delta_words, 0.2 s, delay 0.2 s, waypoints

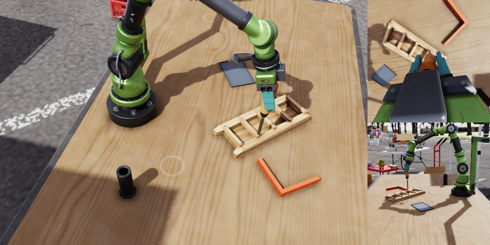R 253 696 717, 26 96 -8, -25 -1 -97, 39. Camera 888, 1 74 67, 100 -1 0

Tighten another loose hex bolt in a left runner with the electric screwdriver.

R left 1 down 6 tipaway 0 close 10
